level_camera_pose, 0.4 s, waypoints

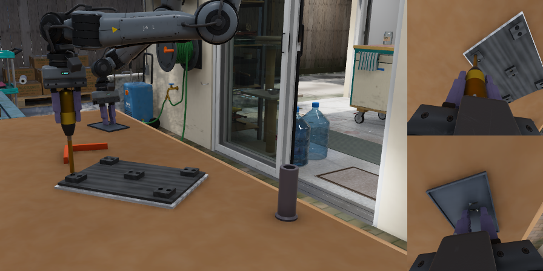R -369 380 1636, 13 98 -15, 76 0 65, 22. L -327 223 1007, 1 100 -1, 92 -1 39, 35. Base. Camera 400, 0 26 97, 100 -1 0
R408595659513598485576500565022 L418556502501600499592499539035 B500500500

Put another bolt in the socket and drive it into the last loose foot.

R408595659513598485577500564010 L418556501501600499592500539026
